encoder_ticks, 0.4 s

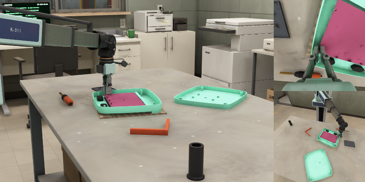R joints -37 80 159 159 -1 -80 -153, 661 454 44, 0 0 -100, 17 -99 0, 5. Torso joints 675. Base. Camera 56 -1239 473, 40 89 -23, 91 -41 -1
1628,2959,159,159,2039,1138,309,5,675,0,0,2048

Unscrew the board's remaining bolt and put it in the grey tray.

1628,2959,159,159,2039,1138,309,20,675,0,0,2048
